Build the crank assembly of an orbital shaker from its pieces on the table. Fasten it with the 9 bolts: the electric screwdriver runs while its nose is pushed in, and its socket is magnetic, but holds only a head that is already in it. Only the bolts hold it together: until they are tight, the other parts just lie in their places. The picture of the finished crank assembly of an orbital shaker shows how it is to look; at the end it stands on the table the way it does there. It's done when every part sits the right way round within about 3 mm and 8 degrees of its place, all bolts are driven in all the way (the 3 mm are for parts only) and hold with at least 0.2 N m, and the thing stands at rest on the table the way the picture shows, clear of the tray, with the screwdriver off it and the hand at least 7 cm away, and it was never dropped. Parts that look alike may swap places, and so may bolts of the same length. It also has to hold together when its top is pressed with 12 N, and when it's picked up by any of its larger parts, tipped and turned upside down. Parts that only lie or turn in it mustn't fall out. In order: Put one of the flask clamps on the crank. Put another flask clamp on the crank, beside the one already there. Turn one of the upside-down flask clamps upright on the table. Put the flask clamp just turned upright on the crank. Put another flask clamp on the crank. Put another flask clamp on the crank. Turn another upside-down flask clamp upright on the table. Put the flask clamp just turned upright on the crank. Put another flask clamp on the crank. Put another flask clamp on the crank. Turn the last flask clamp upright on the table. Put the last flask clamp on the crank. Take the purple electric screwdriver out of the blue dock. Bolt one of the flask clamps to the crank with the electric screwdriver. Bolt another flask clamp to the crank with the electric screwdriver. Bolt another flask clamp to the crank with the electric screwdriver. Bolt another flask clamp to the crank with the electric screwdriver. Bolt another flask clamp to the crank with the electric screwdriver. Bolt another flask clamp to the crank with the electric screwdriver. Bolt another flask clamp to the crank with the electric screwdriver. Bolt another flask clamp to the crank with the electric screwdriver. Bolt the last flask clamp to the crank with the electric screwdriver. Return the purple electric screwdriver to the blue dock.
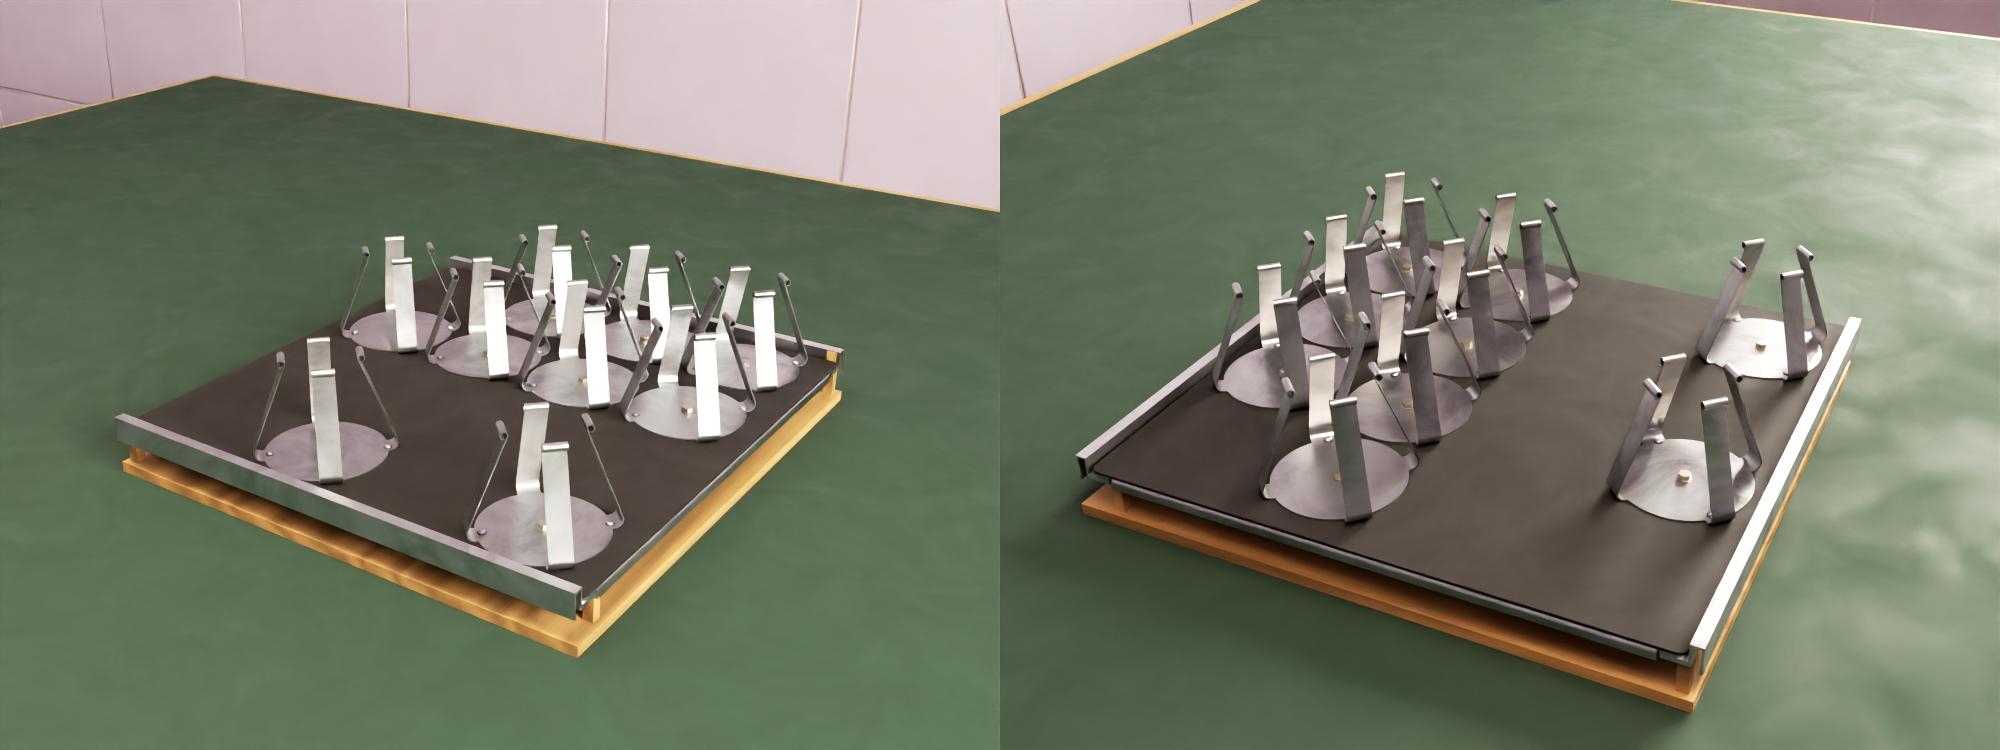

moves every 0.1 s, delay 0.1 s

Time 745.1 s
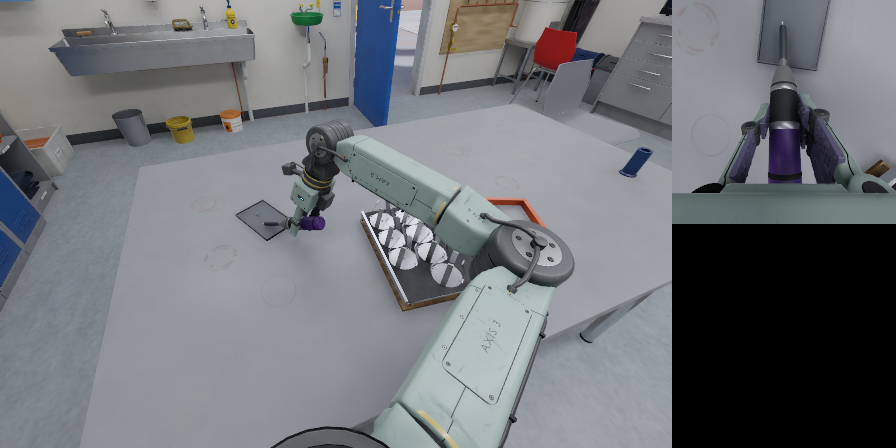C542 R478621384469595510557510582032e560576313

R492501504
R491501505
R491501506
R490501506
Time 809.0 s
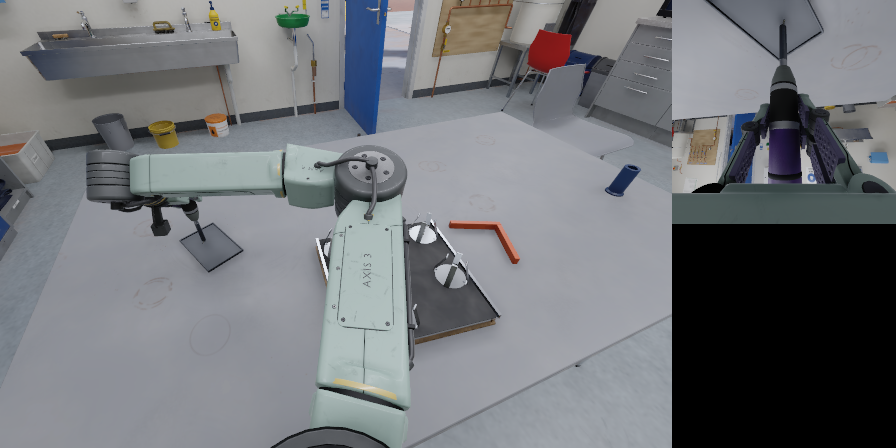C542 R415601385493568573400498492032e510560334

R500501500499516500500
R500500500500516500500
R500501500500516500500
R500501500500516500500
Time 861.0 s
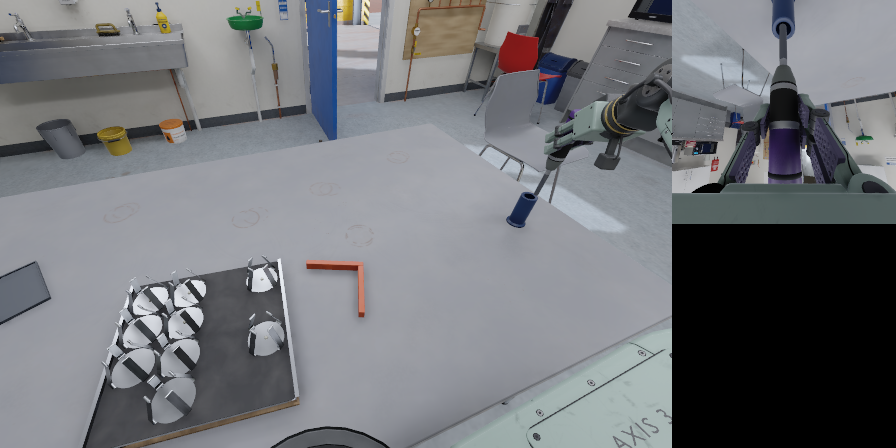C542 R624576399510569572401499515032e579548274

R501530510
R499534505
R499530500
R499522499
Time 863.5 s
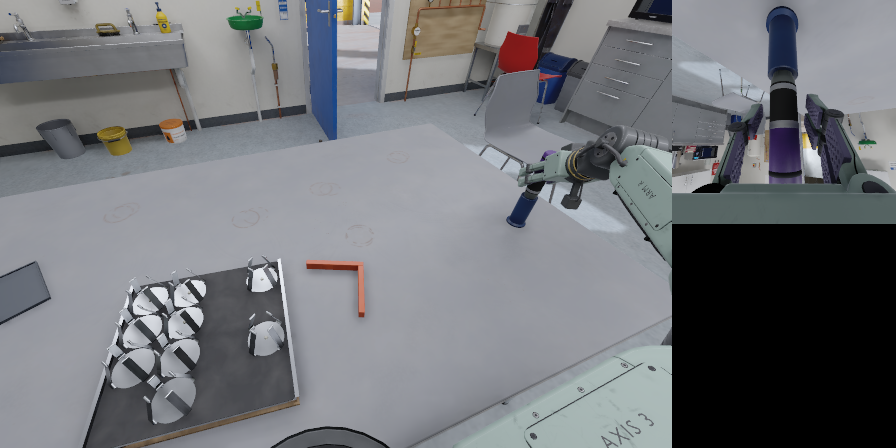C542 R624600401511568572401498516056e582559274

R498483482499500500507
R497474477
R496467477
R497464480
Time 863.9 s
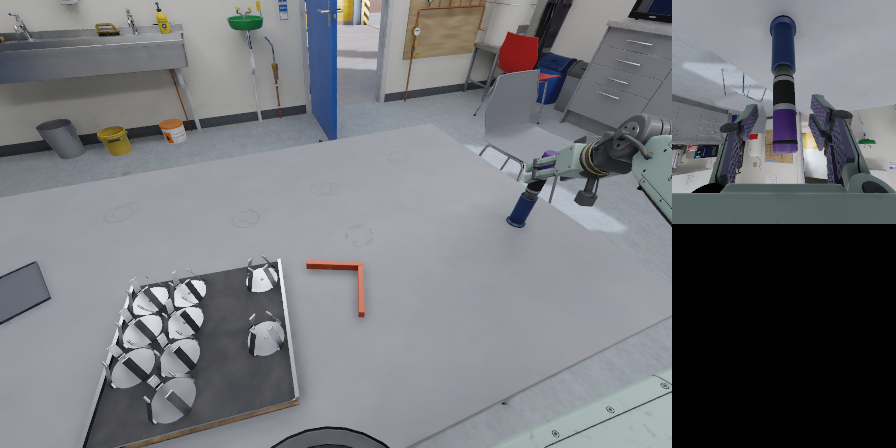C542 R623591394511569572401499517066e582553267

R498468485
R498474490
R500483494
R500491497
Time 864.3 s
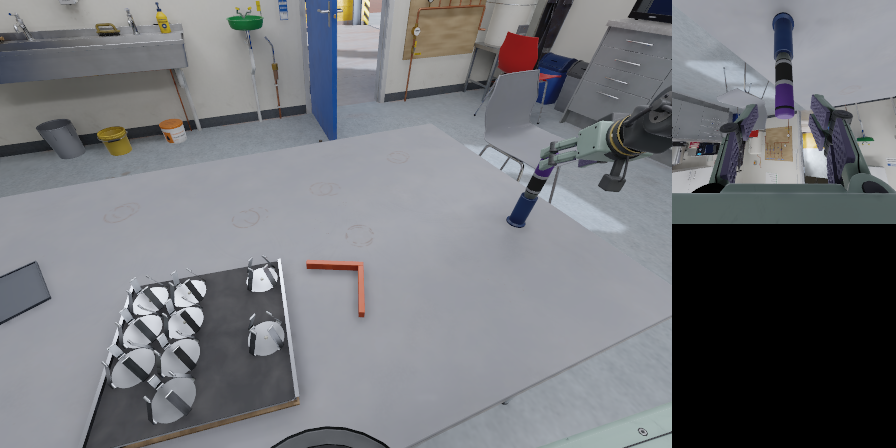C542 R622578388511569572401499516066e581546261

R500497499
hold
hold
hold
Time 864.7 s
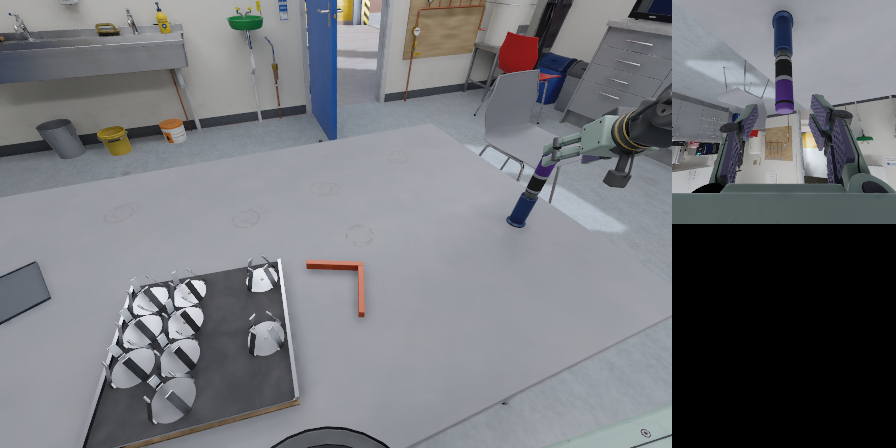C542 R622577387511569572401498516066e581545260

hold
hold
hold
hold
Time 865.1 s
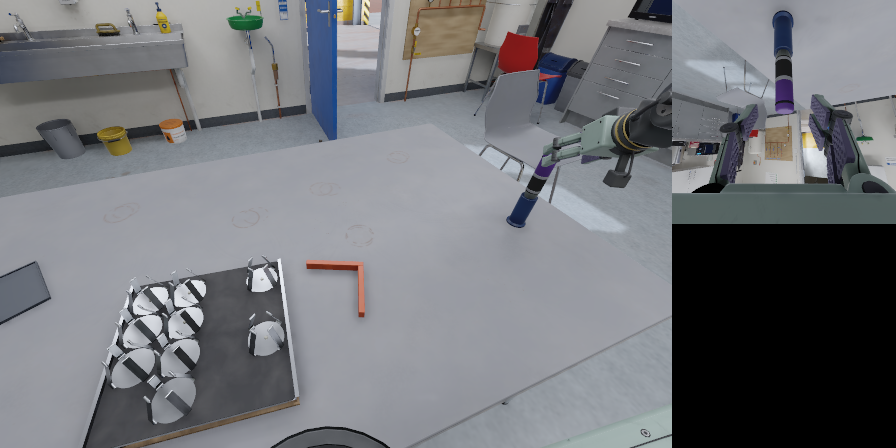C542 R622577387511569572401498516066e581545260

hold
hold
hold
hold
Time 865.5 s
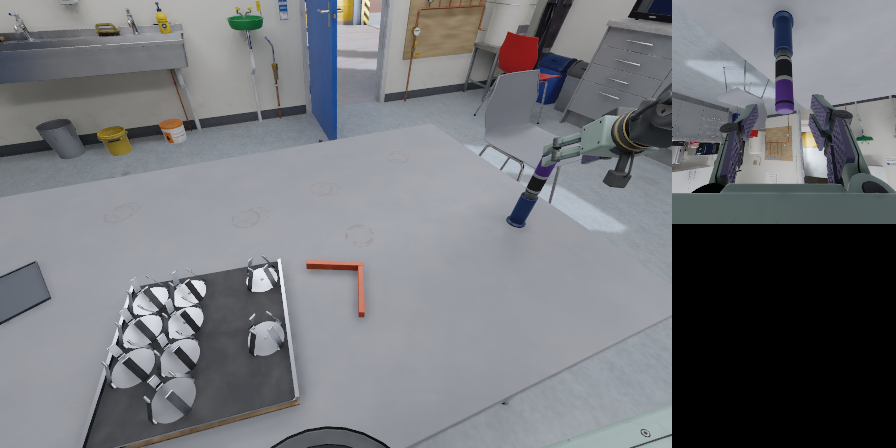C542 R622577387511569572401498516066e581545260

done
